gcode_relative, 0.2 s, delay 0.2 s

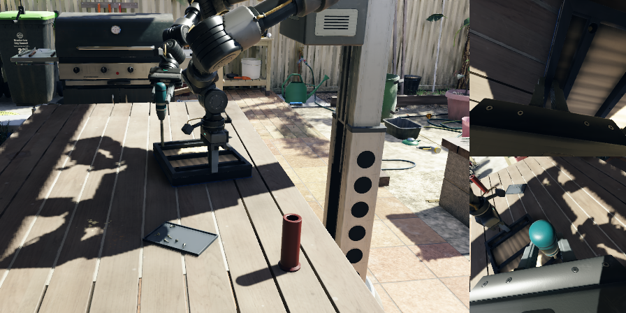R 545 -52 205, 18 75 -63, 97 -23 1, 36. L 384 166 46, 0 0 -100, 25 -97 0, 13. Base. Camera 453 1439 543, -10 -93 -34, -99 10 2

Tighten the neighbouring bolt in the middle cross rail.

T1 G91 G1 X0.1 Y0.1 Z-1.4 A0.0 B0.0 C1.0 S0.4
T2 G91 G1 X0.0 Y0.0 Z0.0 A0.0 B0.0 C0.0 S0.0
